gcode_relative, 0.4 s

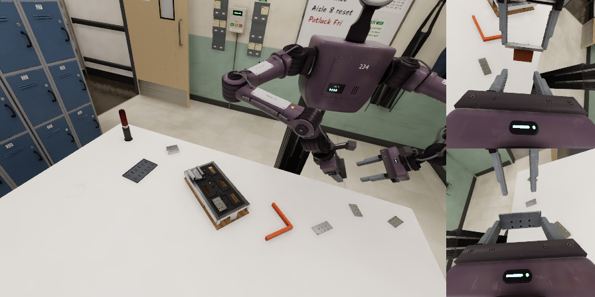R 390 -22 261, -21 72 -66, 93 -6 -36, 86. L 399 64 268, -29 -62 -73, -94 2 35, 55. Base. Camera 993 -454 753, -79 -1 -61, -8 99 9

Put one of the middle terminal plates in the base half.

T1 G91 G1 X-3.3 Y-65.0 Z-9.8 A-11.0 B9.1 C-13.7 S75.7
T2 G91 G1 X1.6 Y71.0 Z-53.3 A11.7 B-1.6 C5.0 S49.6
